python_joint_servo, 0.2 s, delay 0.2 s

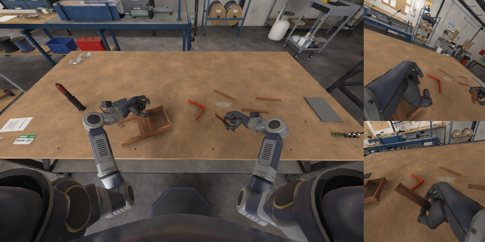R joints 51 13 -23 97 53 -83 0, 476 -232 116, 3 70 -72, 100 -8 -4, 11, tips 17 29 106, 18 66 107, 6 45 63, -10 43 56, -22 42 51. L joints 25 13 -1 101 65 -79 8, 502 155 215, 10 -89 -45, -99 -6 -10, 21, tips 17 -22 106, 17 -72 108, 6 -43 74, -10 -40 66, -21 -39 59. Torso joints 579. Base. Head 0 55. Camera 105 0 669, 57 0 -82, 0 -100 0
right.servo_j([0.888, 0.229, -0.403, 1.692, 0.922, -1.450, -0.004])
right.gripper.move(0.011)
right.move_thumb(0.017, 0.029, 0.106)
right.move_index(0.018, 0.066, 0.107)
right.move_middle(0.006, 0.045, 0.063)
right.move_ring(-0.010, 0.043, 0.056)
right.move_little(-0.022, 0.042, 0.051)
left.servo_j([0.434, 0.234, -0.015, 1.762, 1.142, -1.372, 0.145])
left.gripper.move(0.021)
left.move_thumb(0.017, -0.022, 0.106)
left.move_index(0.017, -0.072, 0.108)
left.move_middle(0.006, -0.043, 0.074)
left.move_ring(-0.010, -0.040, 0.066)
left.move_little(-0.021, -0.039, 0.059)
torso.move(0.579)
base.move(0.000, 0.000, 0.000)
head.move(-0.001, 0.958)

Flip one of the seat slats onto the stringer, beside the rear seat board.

right.servo_j([0.751, 0.182, -0.423, 1.641, 1.127, -1.287, 0.109])
right.gripper.move(0.000)
right.move_thumb(0.019, 0.041, 0.102)
right.move_index(0.020, 0.055, 0.102)
right.move_ring(-0.011, 0.042, 0.056)
right.move_little(-0.021, 0.042, 0.051)
left.servo_j([0.328, 0.218, -0.017, 1.488, 1.472, -1.221, 0.098])
left.gripper.move(0.022)
left.move_thumb(0.016, -0.021, 0.106)
left.move_index(0.017, -0.073, 0.108)
left.move_middle(0.006, -0.044, 0.074)
